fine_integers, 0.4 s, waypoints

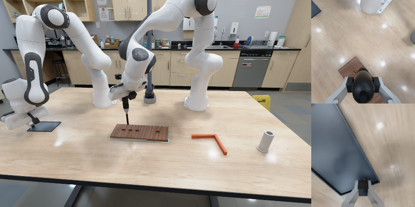R 408 -655 22, 0 0 -100, 90 -43 0, 0. L 358 -85 203, -34 -41 -85, -76 65 0, 33. Camera 1050 144 532, -88 -8 -46, -9 100 -1
40803,-65466,2179,26505,16768,-11,0,35825,-8456,20271,10980,-23722,3203,3297

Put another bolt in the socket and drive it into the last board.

40554,-65164,2069,26526,16794,-41,25,35865,-8430,20345,10971,-23744,3192,141
